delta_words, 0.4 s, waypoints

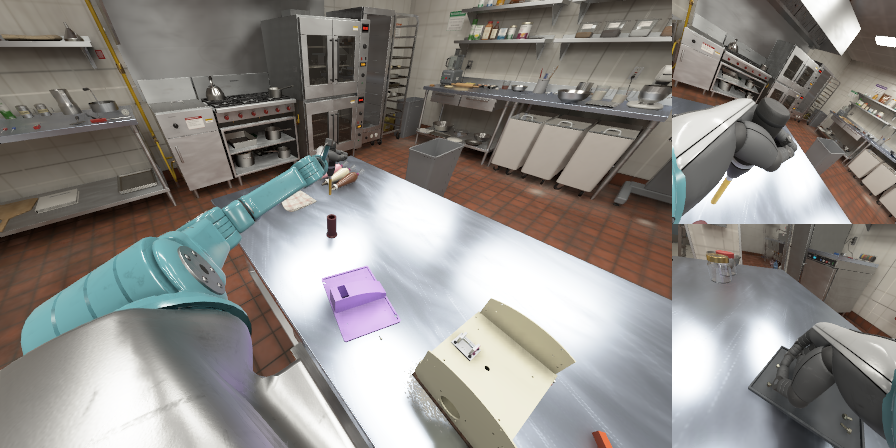R 647 613 -196, 50 87 -1, -1 -1 -100, 0, tips 18 41 105, 19 54 107, 7 44 64. L 27 295 751, 81 25 53, 54 4 -84, 0, tips 14 -41 121, 21 -44 123, 6 -46 123. Base. Head 51 38. Camera 627, 0 62 78, 100 0 0

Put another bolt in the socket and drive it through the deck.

R left 4 up 36 away 5 tipaway 1t500501499i500499499m500500500 L right 23 up 5 near 35 tipaway 0 open 1t515471485i495531477m499508495 B500501500
